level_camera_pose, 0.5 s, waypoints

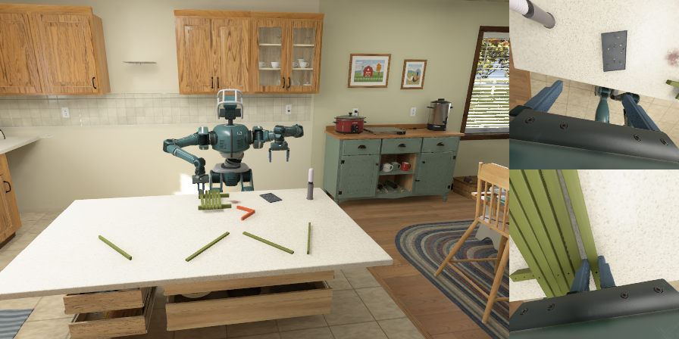R -358 757 1998, 0 100 1, -98 1 -20, 17. L 167 558 2101, 0 100 0, -99 0 -15, 109. Base. Camera 1568, 0 29 96, 100 0 0
R411689749500600501402501480017 L542639775500600500401500485109 B500500500

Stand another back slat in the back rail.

R411692749501600500402501479000
